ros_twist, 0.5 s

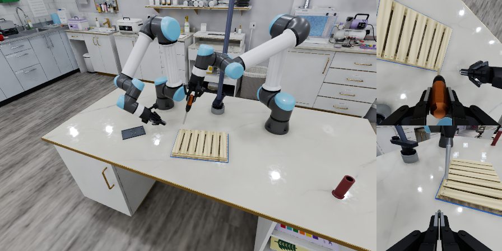R 374 -262 84, -39 68 -63, 87 50 1, 2. L 301 -91 253, 15 -25 -96, 48 -83 29, 29. Camera 1223 292 805, -73 -32 -60, -39 92 -3

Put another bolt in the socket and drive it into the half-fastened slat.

right_twist: {linear: {x: 0.000, y: 0.000, z: 0.000}, angular: {x: 0.00, y: 0.00, z: 0.00}}
right_gripper: {position: 0.000}
left_twist: {linear: {x: 0.009, y: -0.106, z: 0.013}, angular: {x: -0.35, y: -0.20, z: 0.01}}
left_gripper: {position: 0.010}
